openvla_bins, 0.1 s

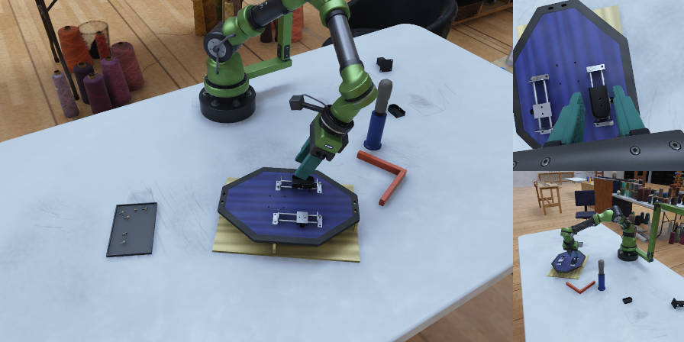R 103 -12 970, -42 64 64, 9 -68 73, 39. Camera 768, -1 -73 -68

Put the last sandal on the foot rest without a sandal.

128 127 127 128 128 128 105
